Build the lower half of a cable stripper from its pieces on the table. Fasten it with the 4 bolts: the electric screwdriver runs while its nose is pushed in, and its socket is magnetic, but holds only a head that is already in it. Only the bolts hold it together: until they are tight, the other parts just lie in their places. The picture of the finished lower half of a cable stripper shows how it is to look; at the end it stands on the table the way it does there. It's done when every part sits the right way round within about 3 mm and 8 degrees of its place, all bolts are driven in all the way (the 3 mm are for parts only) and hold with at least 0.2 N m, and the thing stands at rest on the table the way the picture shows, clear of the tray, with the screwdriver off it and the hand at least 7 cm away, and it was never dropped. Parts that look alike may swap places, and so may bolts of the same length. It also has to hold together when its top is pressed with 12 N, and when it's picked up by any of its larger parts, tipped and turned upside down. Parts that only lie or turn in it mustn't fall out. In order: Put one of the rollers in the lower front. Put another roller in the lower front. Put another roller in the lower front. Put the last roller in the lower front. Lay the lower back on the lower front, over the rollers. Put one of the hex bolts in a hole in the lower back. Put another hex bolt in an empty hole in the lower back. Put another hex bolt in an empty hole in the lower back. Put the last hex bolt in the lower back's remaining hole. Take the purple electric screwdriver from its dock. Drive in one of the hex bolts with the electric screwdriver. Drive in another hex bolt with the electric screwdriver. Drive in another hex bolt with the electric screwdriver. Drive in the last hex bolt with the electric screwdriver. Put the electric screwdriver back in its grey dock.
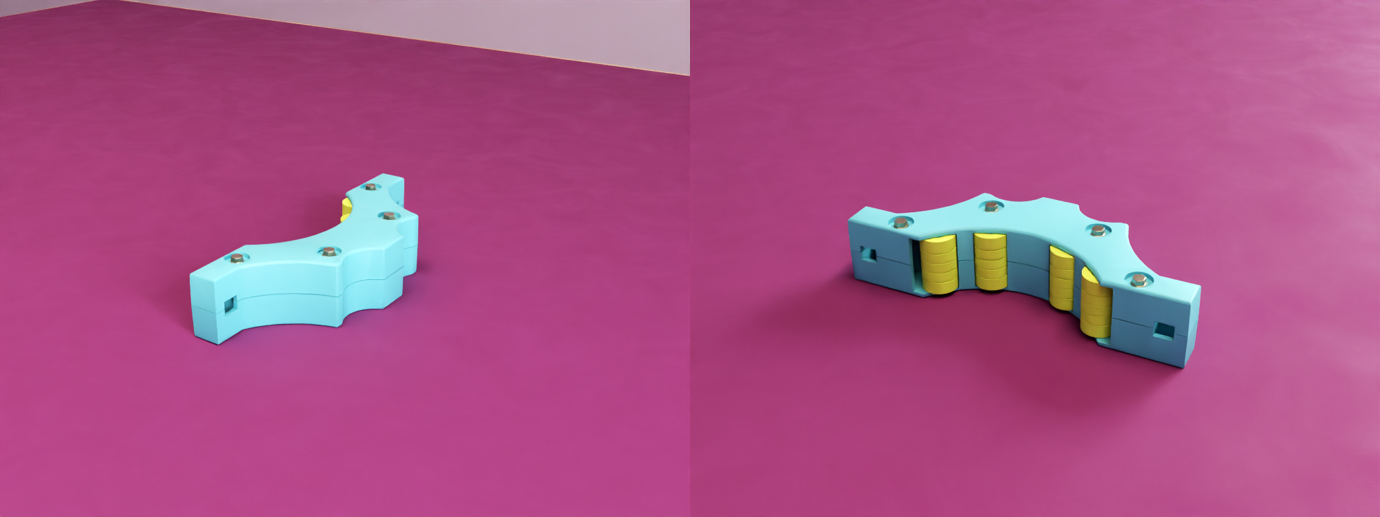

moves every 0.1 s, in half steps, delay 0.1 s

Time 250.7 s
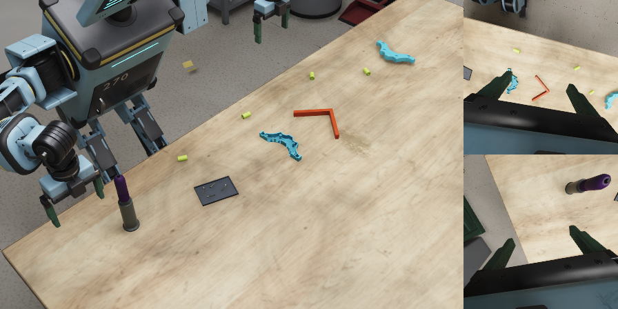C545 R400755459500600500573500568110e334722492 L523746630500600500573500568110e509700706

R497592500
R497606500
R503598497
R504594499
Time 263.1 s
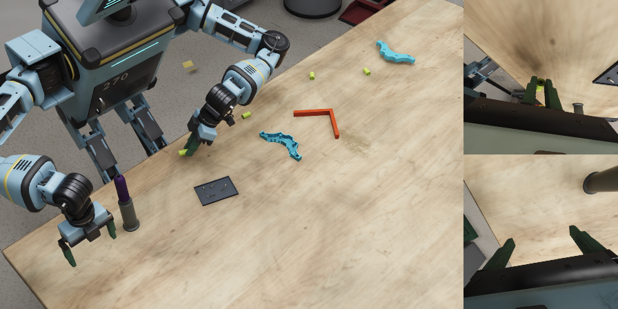C545 R401790459500600500573500568110e331734492 L455804561449585488523500403017e524761633

L576478504507510462500
L592482505508512456500
L605484507506512452500
L610486507505512451500
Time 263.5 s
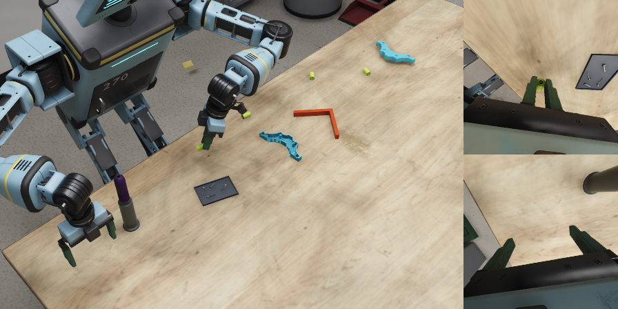C545 R401790459500600500573500568110e331734492 L471799562473596495515499401017e526749630

L613488504505512451500
L612492503503512449500e504458501
L609496503503512449500
L609500503501514449500
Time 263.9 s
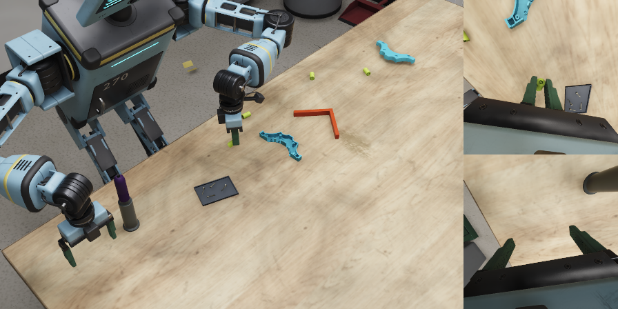C545 R401790459500600500573500568110e331734492 L498796563515599499504498400017e528738631

L609502505499514448500
L606502505499512450500
L600508502498512455500
L591512501496510462500
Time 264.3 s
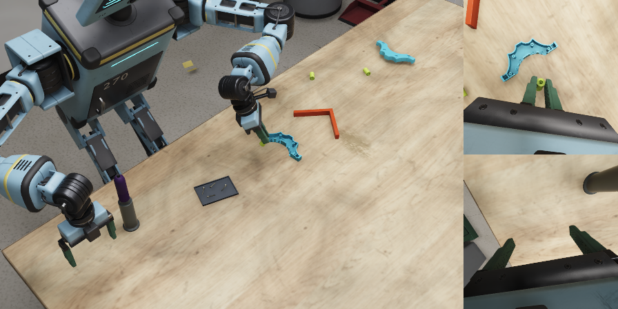C545 R401790459500600500573500568110e331734492 L522796564549587496494499400017e529736634

L571510501496508470500e504498513
L550506499497506477500
L534504500499504484500
L521504502499502493500
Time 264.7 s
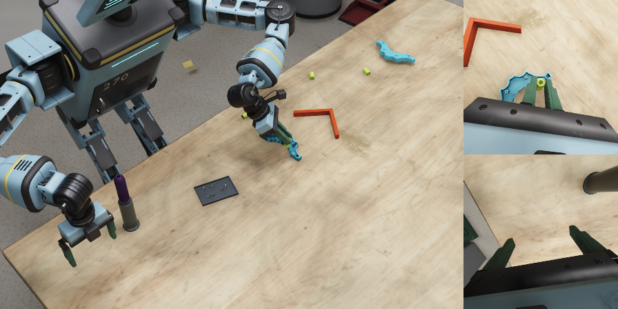C545 R401791460500600500573500568110e331734492 L535798564565576491488498401017e530736636

hold
hold
hold
hold
L500500500
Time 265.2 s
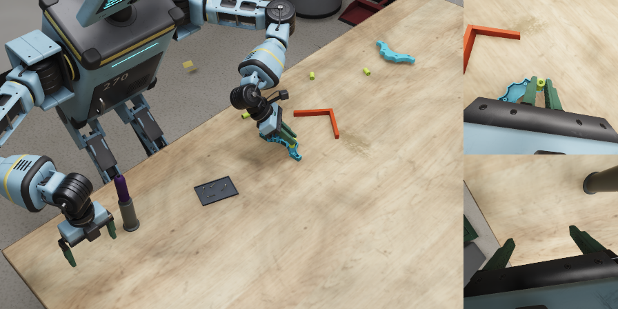C545 R401790459500600500573500568110e331734492 L538799564567573490488498401017e530736637

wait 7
L500502500
L500504500500500503500
L503508500501500504500
L503508500500500506500
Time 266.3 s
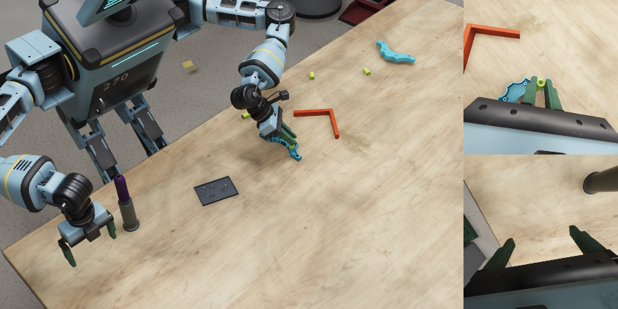C545 R401790459500600500573500568110e331734492 L538800564566575491488498401017e530736637

L501510499501500507500
L501510499501500507500
L501510499500500506500
L501510501500500506500
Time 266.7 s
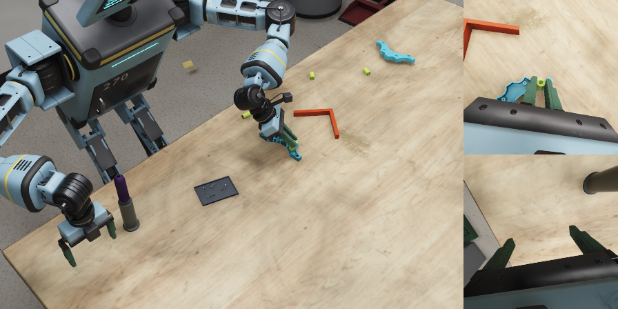C545 R401790459500600500573500568110e331734492 L538802564562578491488498401017e530737638

L500510503
L499510501
L497510500
L499508499
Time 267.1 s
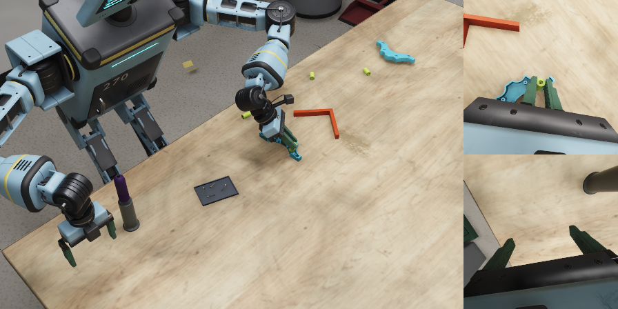C545 R401790459500600500573500568110e331734492 L538804564561579491488498401017e530738638

L500506500
L499506501
hold
L500502503
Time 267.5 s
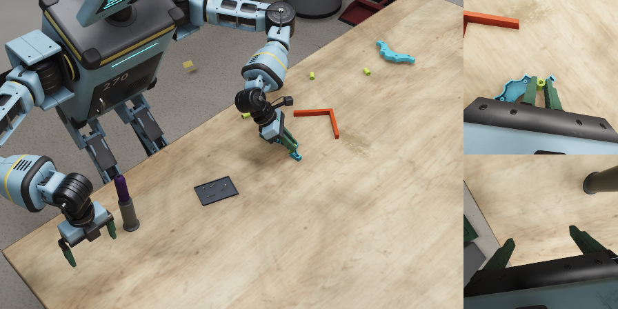C545 R401790459500600500573500568110e331734492 L538805564561579491488498401017e530739638

L499502501
hold
L500502497
L500502497
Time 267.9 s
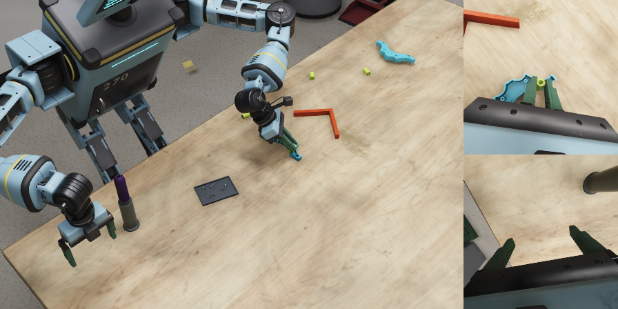C545 R401790459500600500573500568110e331734492 L538805564561579491488498401017e530739638

L499500499
L497500500
hold
L500500503
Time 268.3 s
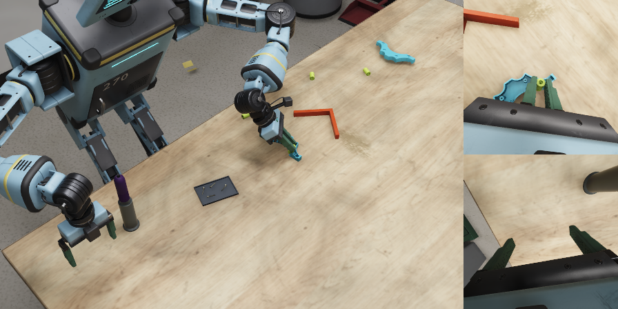C545 R401790459500600500573500568110e331734492 L537806564561579491488498401017e530739638

L499500501
L497502500
L496502499
L497500497
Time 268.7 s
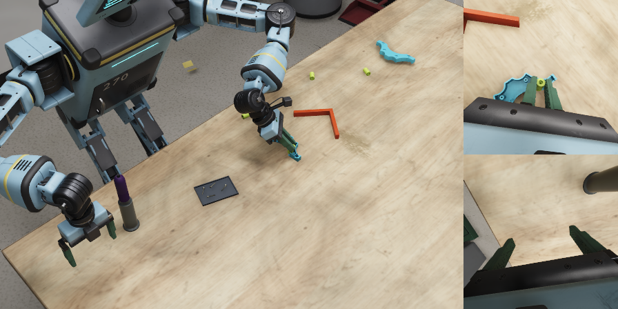C545 R401790459500600500573500568110e331734492 L537806564561579491488498401017e530739638

L499500499
L499500501
L497500503499500493500
L496500504499500482500
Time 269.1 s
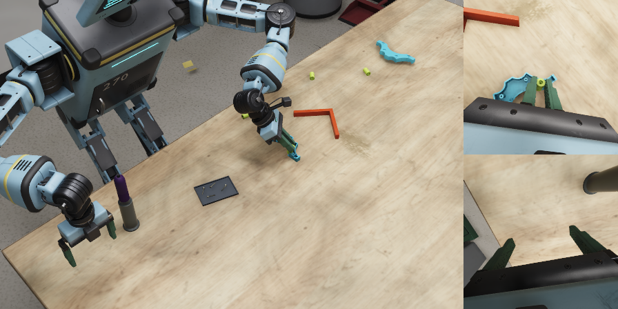C545 R401790459500600500573500568110e331734492 L536806564563577491488498401017e530739637

L496500501500500475500
L496500499500500472500
L494502497500500475500
L494502500499500479500
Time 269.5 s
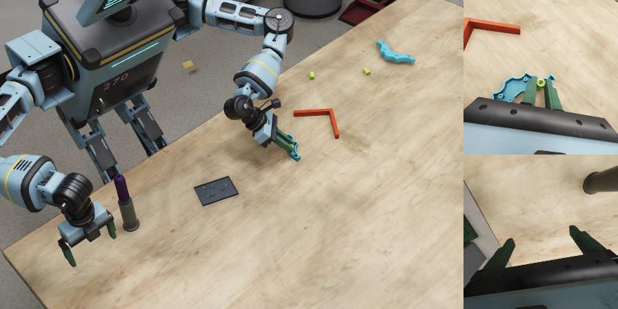C545 R401790459500600500573500568110e331734492 L535806564575565490487500401017e529741633

L497502500500500486500
L500504500
hold
hold
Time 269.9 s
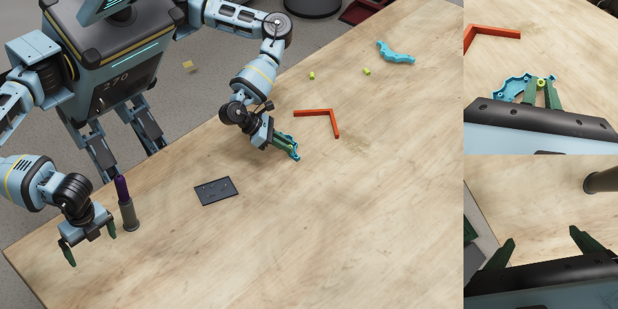C545 R401790459500600500573500568110e331734492 L535806564580559490487501401017e527743630

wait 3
L500502500500500500514
L500502500500500500509
hold
hold
